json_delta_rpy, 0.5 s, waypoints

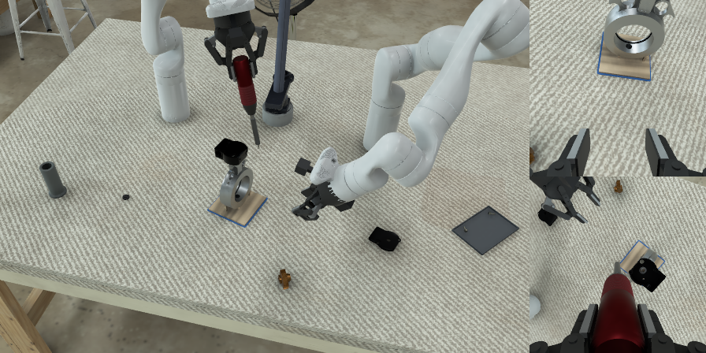R 378 -3 418, 10 19 -98, 37 -92 -14, 35. L 490 167 158, -26 -57 -78, -96 22 17, 49. Camera 1250 253 989, -69 -16 -70, -23 97 0

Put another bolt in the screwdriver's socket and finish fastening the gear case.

{"right": {"position": {"x": 1.3, "y": -30.8, "z": 5.2}, "rotation": {"roll": -10.6, "pitch": 4.9, "yaw": 12.6}, "grip": 0.29}, "left": {"position": {"x": 66.5, "y": -5.7, "z": -25.7}, "rotation": {"roll": 22.7, "pitch": -4.1, "yaw": 17.5}, "grip": 0.56}}
